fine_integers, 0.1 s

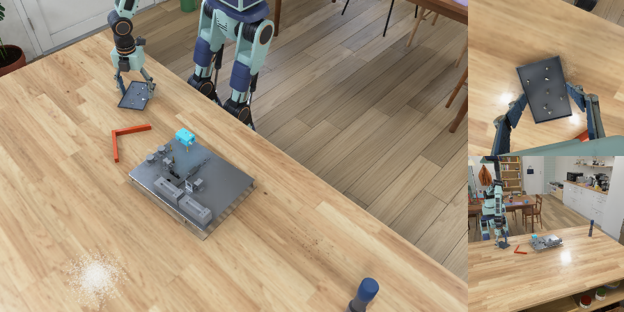R 527 60 790, 0 0 -100, -57 82 0, 95. Base. Camera 1067 1146 1765, -45 -48 -75, -72 69 0
52723,5971,79008,9459,-29952,-25,9536,0,0,0

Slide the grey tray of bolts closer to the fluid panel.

51768,7576,79209,9474,-29946,-87,7975,0,13,0
